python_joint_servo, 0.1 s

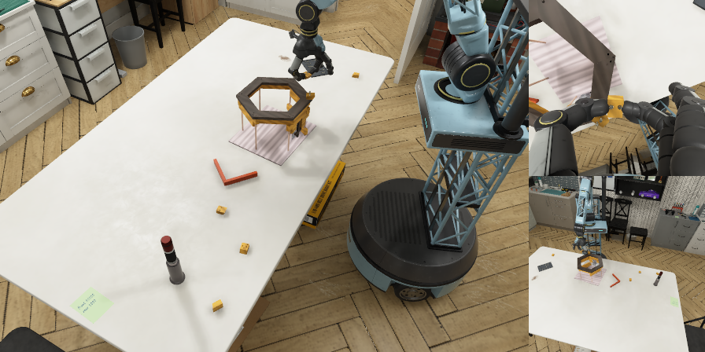R joints -10 21 -20 119 7 43 124, 596 -79 241, -3 -4 -100, -74 -68 5, 16, tips 0 -23 158, 30 95 176, 0 16 160, -30 95 176. Torso joints 505. Base. Camera 581 1306 1154, 9 -67 -73, -99 -13 0
arm.servo_j([-0.167, 0.374, -0.343, 2.071, 0.115, 0.747, 2.157])
arm.gripper.move(0.016)
arm.move_thumb(0.000, -0.023, 0.158)
arm.move_index(0.030, 0.095, 0.176)
arm.move_middle(0.000, 0.016, 0.160)
arm.move_ring(-0.030, 0.095, 0.176)
torso.move(0.505)
base.move(0.000, 0.000, 0.000)

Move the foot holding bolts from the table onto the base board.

arm.servo_j([-0.247, 0.361, -0.347, 2.049, 0.110, 0.787, 2.273])
arm.gripper.move(0.002)
arm.move_thumb(0.000, -0.020, 0.156)
arm.move_index(0.030, 0.096, 0.176)
arm.move_middle(0.000, 0.010, 0.158)
